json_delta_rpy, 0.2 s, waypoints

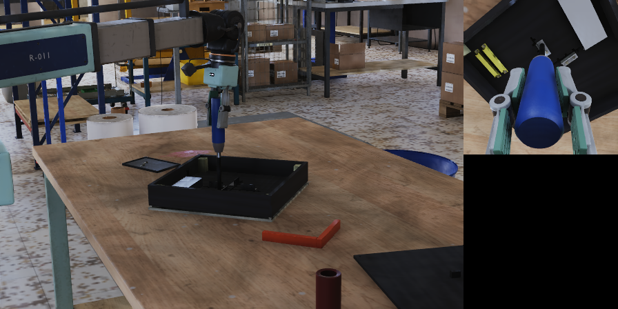R 680 294 205, -14 -4 -99, -25 97 -1, 31. Base. Camera 16 -1396 583, 37 90 -25, 92 -39 -2

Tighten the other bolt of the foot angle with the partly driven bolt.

{"arm": {"position": {"x": -0.5, "y": -0.8, "z": -0.4}, "grip": 0.22}}
